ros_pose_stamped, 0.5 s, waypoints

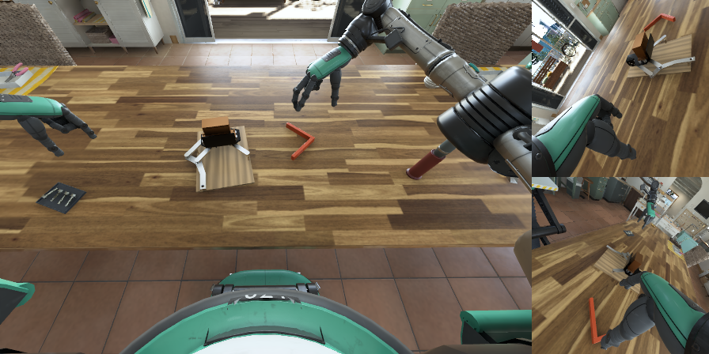R 596 -154 189, -11 1 -99, -18 98 3, 96, tips 15 -10 124, 23 103 125, 7 104 125, -10 40 66, -21 39 60. L 461 474 181, -1 8 -100, -81 58 5, 42, tips 15 -6 127, 15 -82 128, 6 -44 72, -10 -41 63, -21 -39 57. Base. Head -1 49. Camera 137 -1 507, 54 -1 -84, -1 -100 0
right_pose: {position: {x: 0.5957, y: -0.1540, z: 0.1893}, orientation: {x: 0.090, y: -0.994, z: -0.012, w: 0.053}}
right_gripper: {position: 0.0960}
right_thumb: {thumb_x: 0.0154, thumb_y: -0.0103, thumb_z: 0.1235}
right_index: {index_x: 0.0231, index_y: 0.1028, index_z: 0.1253}
right_middle: {middle_x: 0.0066, middle_y: 0.1044, middle_z: 0.1254}
right_ring: {ring_x: -0.0098, ring_y: 0.0401, ring_z: 0.0656}
right_little: {little_x: -0.0210, little_y: 0.0391, little_z: 0.0595}
left_pose: {position: {x: 0.4613, y: 0.4742, z: 0.1815}, orientation: {x: -0.456, y: 0.889, z: 0.037, w: 0.015}}
left_gripper: {position: 0.0422}
left_thumb: {thumb_x: 0.0150, thumb_y: -0.0058, thumb_z: 0.1270}
left_index: {index_x: 0.0153, index_y: -0.0823, index_z: 0.1283}
left_middle: {middle_x: 0.0062, middle_y: -0.0437, middle_z: 0.0717}
left_ring: {ring_x: -0.0104, ring_y: -0.0407, ring_z: 0.0633}
left_little: {little_x: -0.0211, little_y: -0.0393, little_z: 0.0571}
base: {forward: 0.0000, left: 0.0000, turn_left: 0.000}
head: {pan: -0.013, tilt: 0.854}

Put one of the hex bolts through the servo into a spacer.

right_thumb: {thumb_x: 0.0154, thumb_y: -0.0108, thumb_z: 0.1229}
right_index: {index_x: 0.0233, index_y: 0.1054, index_z: 0.1249}
right_middle: {middle_x: 0.0064, middle_y: 0.1048, middle_z: 0.1254}
right_ring: {ring_x: -0.0098, ring_y: 0.0403, ring_z: 0.0650}
right_little: {little_x: -0.0210, little_y: 0.0393, little_z: 0.0595}
left_pose: {position: {x: 0.4498, y: 0.5180, z: 0.1577}, orientation: {x: -0.593, y: 0.798, z: 0.098, w: 0.045}}
left_gripper: {position: 0.0417}
left_thumb: {thumb_x: 0.0155, thumb_y: -0.0010, thumb_z: 0.1240}
left_index: {index_x: 0.0152, index_y: -0.0735, index_z: 0.1253}
left_middle: {middle_x: 0.0062, middle_y: -0.0437, middle_z: 0.0739}
left_ring: {ring_x: -0.0103, ring_y: -0.0407, ring_z: 0.0656}
left_little: {little_x: -0.0216, little_y: -0.0393, little_z: 0.0593}
